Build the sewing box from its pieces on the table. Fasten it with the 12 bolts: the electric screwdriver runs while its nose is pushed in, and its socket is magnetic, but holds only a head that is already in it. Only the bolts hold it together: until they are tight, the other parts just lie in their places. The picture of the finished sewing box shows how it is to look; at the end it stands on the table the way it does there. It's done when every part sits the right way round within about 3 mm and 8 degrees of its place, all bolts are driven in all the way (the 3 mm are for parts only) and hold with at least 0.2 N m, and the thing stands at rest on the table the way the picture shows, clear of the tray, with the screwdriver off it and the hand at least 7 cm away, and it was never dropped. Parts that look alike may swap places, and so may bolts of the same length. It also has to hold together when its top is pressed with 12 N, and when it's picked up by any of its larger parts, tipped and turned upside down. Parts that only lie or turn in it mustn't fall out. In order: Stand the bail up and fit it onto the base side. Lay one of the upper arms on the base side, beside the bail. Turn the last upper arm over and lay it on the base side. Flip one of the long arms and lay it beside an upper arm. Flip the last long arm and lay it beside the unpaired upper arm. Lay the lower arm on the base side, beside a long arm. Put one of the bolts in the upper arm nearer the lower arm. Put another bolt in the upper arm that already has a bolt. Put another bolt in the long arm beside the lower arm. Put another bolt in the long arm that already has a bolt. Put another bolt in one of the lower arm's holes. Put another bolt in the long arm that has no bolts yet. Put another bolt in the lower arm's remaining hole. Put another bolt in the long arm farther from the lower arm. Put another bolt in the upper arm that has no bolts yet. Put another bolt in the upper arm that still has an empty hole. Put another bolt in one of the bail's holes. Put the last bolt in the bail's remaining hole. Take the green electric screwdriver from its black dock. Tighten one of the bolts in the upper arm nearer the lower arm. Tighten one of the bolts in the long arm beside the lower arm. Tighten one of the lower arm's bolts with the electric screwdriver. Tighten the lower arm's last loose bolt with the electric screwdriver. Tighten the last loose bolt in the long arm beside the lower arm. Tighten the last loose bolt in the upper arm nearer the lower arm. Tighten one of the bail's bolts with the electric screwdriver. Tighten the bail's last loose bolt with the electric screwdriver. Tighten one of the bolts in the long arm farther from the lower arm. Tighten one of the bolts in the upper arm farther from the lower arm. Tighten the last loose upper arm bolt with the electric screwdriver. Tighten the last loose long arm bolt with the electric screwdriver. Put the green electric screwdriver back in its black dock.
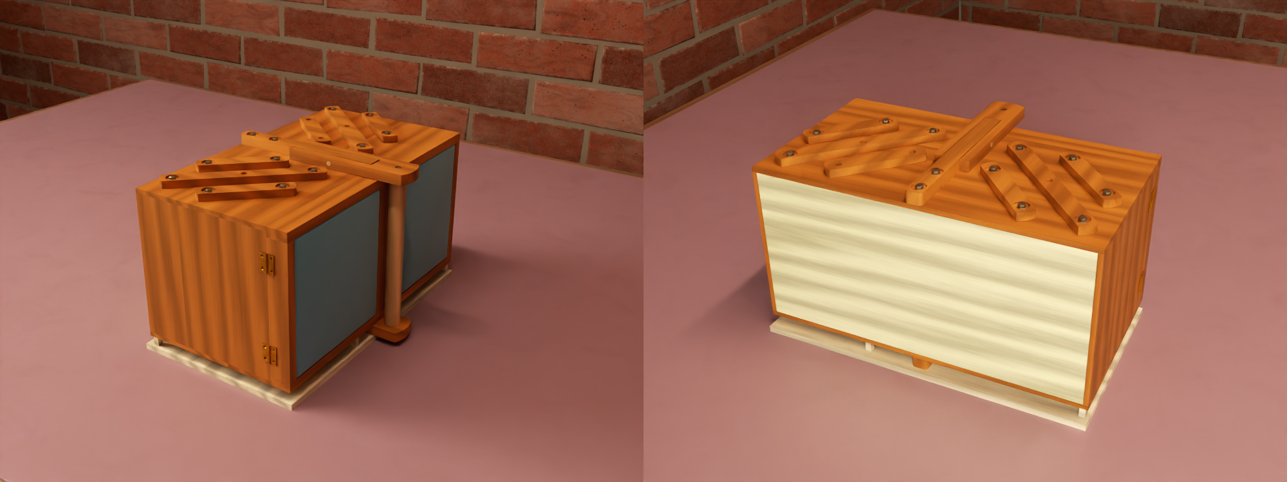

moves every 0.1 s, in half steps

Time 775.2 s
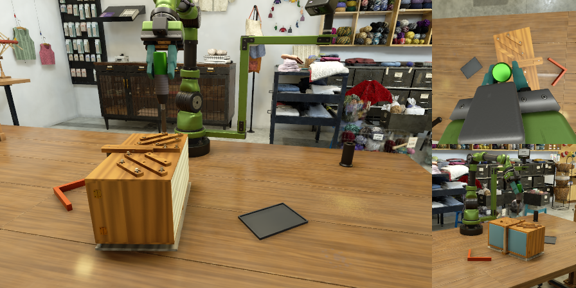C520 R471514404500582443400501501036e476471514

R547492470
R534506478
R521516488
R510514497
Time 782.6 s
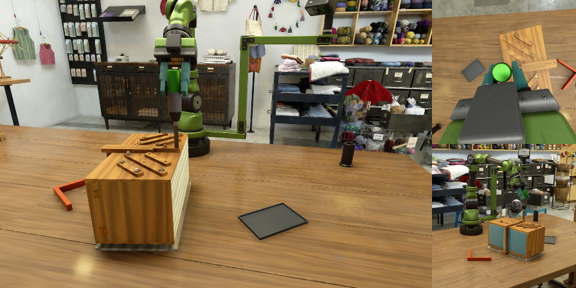C520 R477524400500582443400501502036e474471510

hold
hold
hold
R498510501
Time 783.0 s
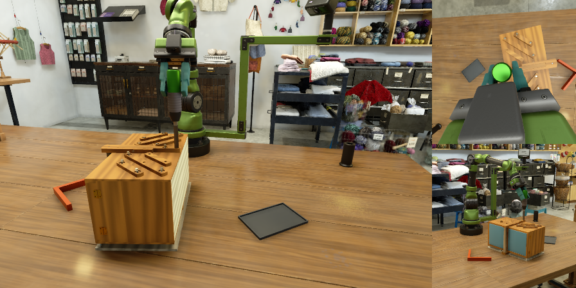C520 R477524400500582443400501502036e474471510

hold
hold
R499510498
hold
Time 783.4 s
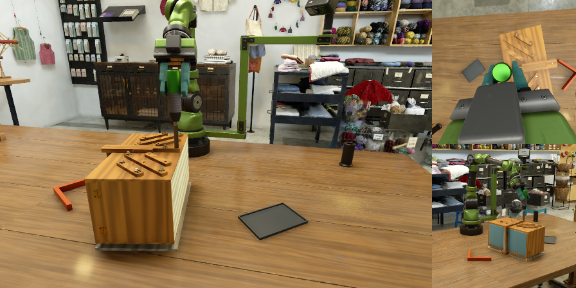C520 R477524400500582443400501502036e474471510

hold
R500508500
hold
hold
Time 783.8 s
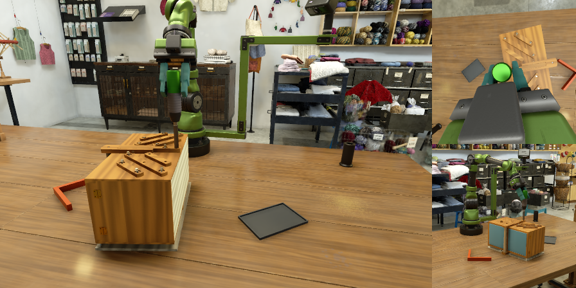C520 R477524400500582443400501502036e473471510

hold
hold
hold
hold
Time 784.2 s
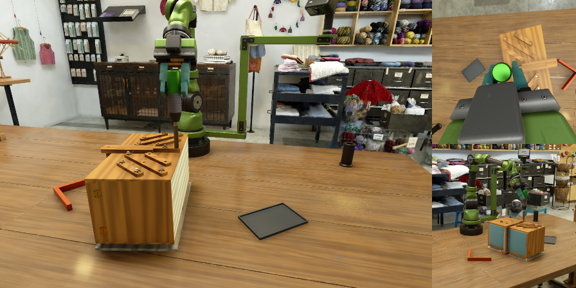C520 R477524400500582443400501502036e473471510

hold
hold
hold
hold
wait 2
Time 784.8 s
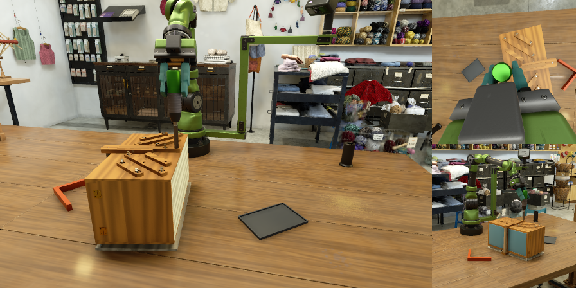C520 R477524400500582443400501502036e473471510

hold
hold
hold
hold
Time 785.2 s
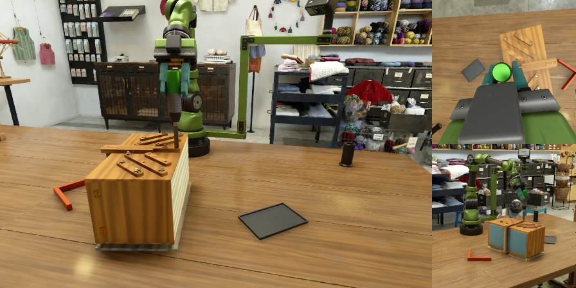C520 R477524400500582443400501502036e473471510

hold
hold
hold
hold
hold
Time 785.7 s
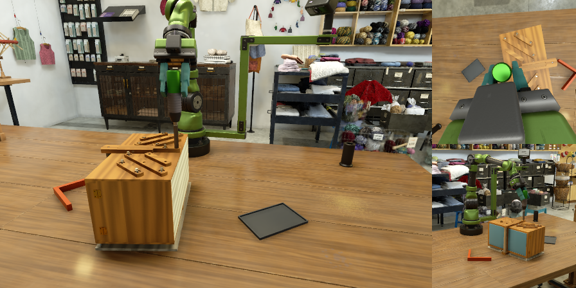C520 R477524400500582443400501502036e473471510

hold
hold
hold
hold
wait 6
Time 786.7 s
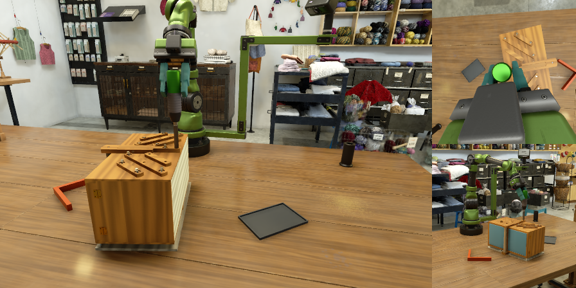C520 R477524400500582443400501502036e473471510

hold
hold
hold
hold
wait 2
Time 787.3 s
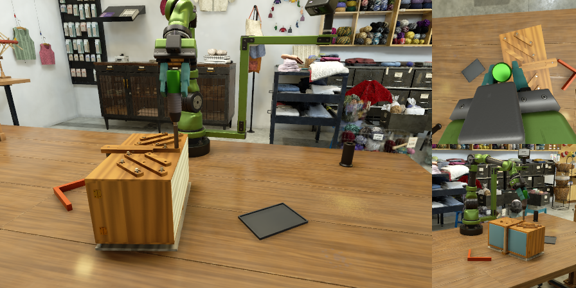C520 R477524400500582443400501502036e473471510

hold
hold
hold
hold
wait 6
